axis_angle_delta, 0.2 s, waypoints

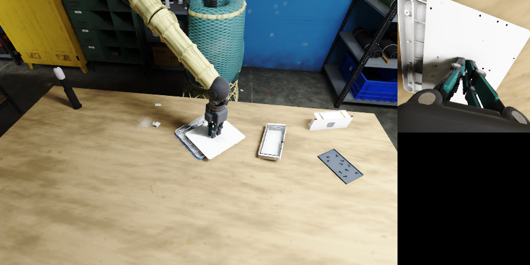R 681 83 51, 0 -1 -100, 71 71 -1, 8. Base. Camera 1338 110 750, -67 -10 -73, -14 99 -1

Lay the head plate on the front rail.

position: -0.9 -1.6 0.3; rotation: 0.96 -0.25 -0.12 0.1; gripper: 0.0
